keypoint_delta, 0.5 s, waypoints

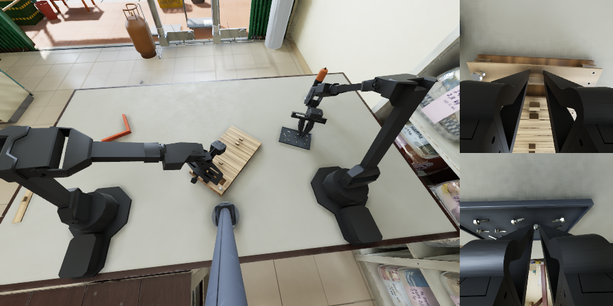R 349 635 465, -17 80 -57, 96 0 -28, 6. L -95 610 236, -1 100 0, -80 -1 60, 17. Head -6 60. Camera 652, 0 87 50, 100 0 0

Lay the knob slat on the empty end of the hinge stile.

R500500500505500499496500502 L501504500503499497495499502
